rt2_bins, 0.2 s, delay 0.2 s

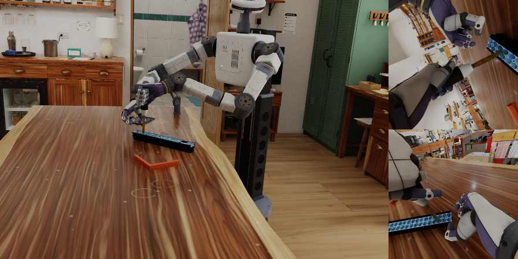R 697 -35 66, 4 71 -70, 100 -6 0, 21, tips 17 22 106, 17 72 107, 6 43 74, -10 40 66, -22 39 59. L 736 50 181, 83 42 -38, -44 90 5, 0, tips 65 -96 78, 21 -36 84, 5 -31 74, -11 -29 66, -26 -29 62. Base. Camera 1687 1488 574, -64 -72 -28, -76 65 5

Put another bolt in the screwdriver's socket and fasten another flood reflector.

0 113 104 132 112 128 123 246 128 126 128 128 128 128 128 128 128 128 128 128 128 128 128 125 138 125 110 122 130 255 128 128 128 128 128 128 128 128 128 128 128 128 128 128 128 128 128 128
